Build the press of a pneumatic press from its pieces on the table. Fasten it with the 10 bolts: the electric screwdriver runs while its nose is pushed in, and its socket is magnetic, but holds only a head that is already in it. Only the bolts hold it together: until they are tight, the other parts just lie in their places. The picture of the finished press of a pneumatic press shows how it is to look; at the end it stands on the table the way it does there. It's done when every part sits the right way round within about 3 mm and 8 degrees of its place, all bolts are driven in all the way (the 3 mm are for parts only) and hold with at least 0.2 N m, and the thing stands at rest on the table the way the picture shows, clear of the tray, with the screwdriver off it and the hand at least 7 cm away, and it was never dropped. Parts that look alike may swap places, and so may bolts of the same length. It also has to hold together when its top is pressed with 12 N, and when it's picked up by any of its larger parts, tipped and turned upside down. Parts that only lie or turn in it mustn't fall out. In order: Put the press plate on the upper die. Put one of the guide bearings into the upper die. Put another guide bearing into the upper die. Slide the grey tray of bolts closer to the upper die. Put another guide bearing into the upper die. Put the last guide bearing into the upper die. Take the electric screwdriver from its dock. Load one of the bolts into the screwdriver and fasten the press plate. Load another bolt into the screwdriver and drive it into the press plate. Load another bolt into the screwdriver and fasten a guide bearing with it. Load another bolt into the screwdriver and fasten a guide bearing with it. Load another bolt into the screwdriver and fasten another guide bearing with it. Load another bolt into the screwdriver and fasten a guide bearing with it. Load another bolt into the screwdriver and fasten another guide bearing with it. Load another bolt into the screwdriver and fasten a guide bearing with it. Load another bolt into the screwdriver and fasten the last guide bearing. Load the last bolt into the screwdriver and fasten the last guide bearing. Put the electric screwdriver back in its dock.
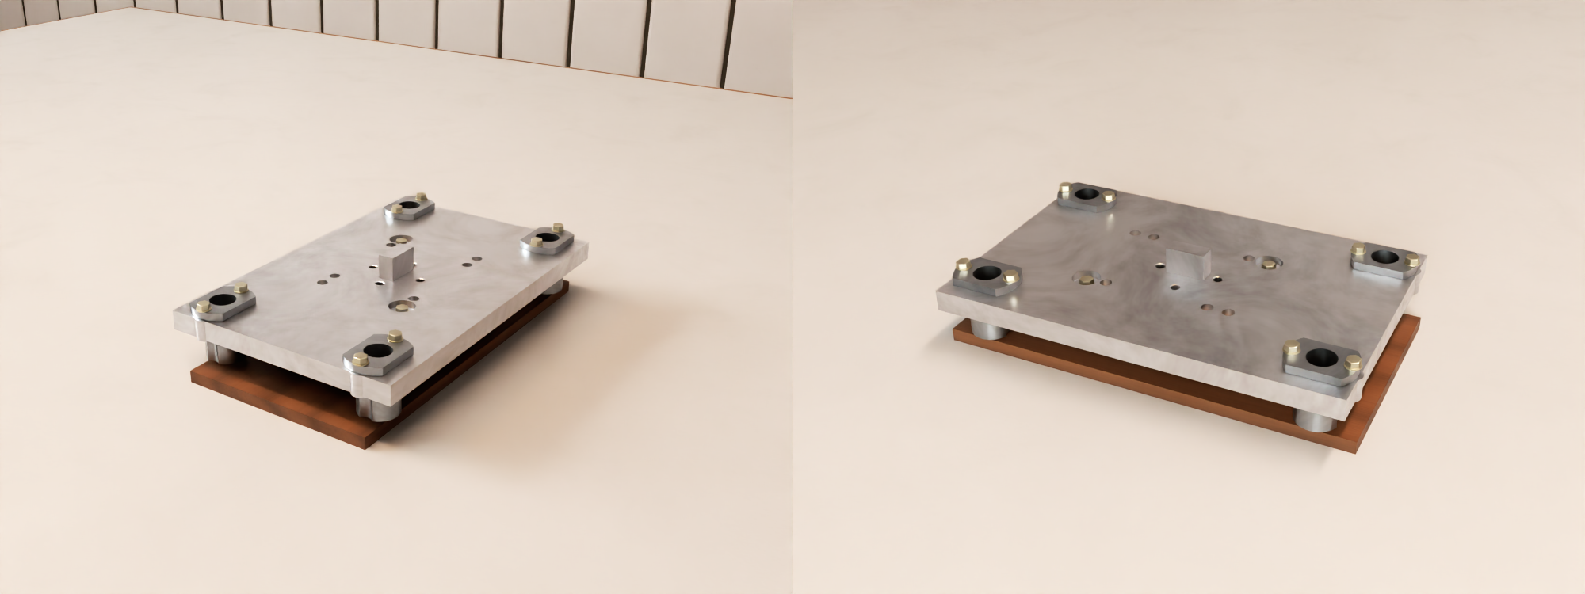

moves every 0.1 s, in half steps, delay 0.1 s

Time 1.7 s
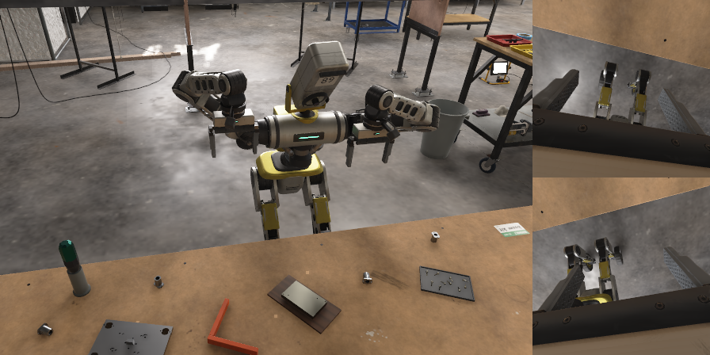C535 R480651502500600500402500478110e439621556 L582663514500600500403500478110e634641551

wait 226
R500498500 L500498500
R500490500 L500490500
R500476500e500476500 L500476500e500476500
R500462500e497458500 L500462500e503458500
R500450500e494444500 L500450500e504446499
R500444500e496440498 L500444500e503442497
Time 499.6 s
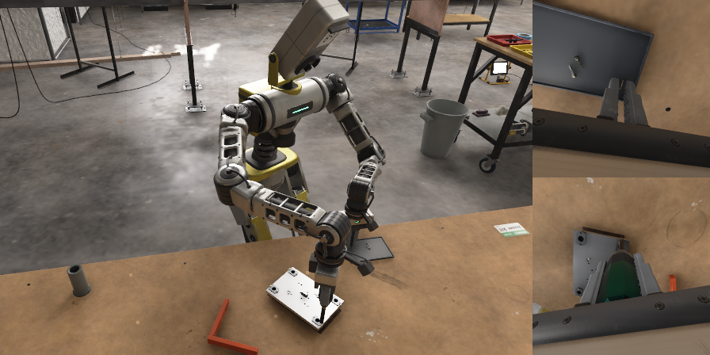C535 R542696411503600499472500404035e483645455 L574729491500600496402500478009e599686559

R500510500
hold
hold
hold
hold
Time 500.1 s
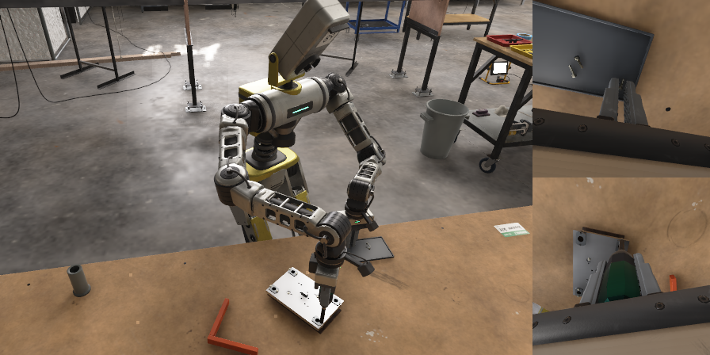C535 R542697411503600499472500404035e483646455 L574729491500600496402500478009e599686559

hold
hold
hold
R497510500
hold
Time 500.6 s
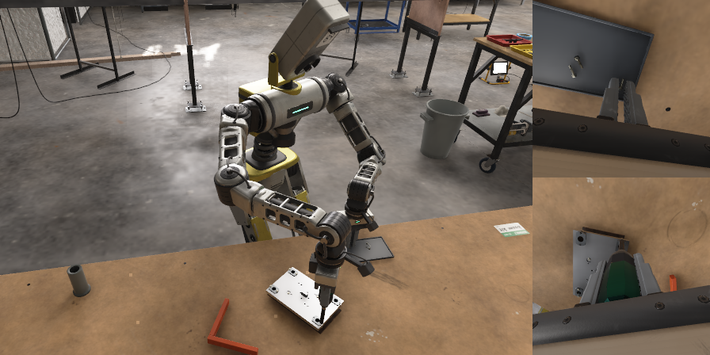C535 R542697411503600499472500404035e483646455 L574729491500600496402500478009e599686559

hold
hold
hold
hold
hold
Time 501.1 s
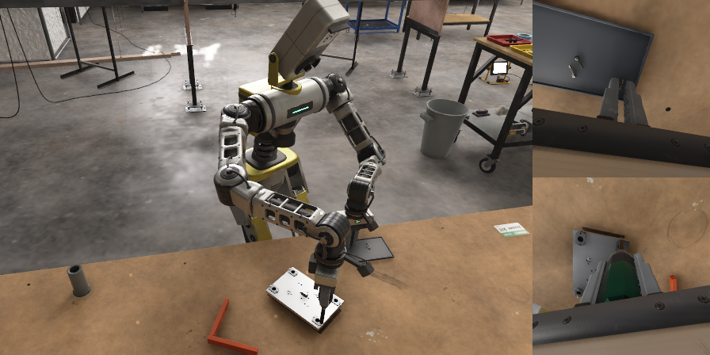C535 R542697411503600499472500404035e483646455 L574729491500600496402500478009e599686559

hold
hold
R500510500
hold
hold
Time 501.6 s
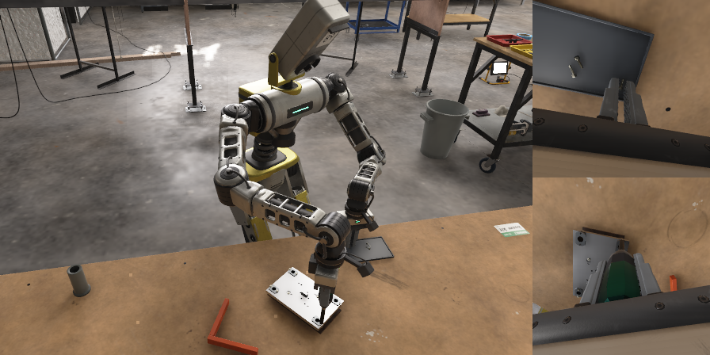C535 R542697411503600499472500404035e483646455 L574729491500600496402500478009e599686559

hold
hold
hold
hold
hold
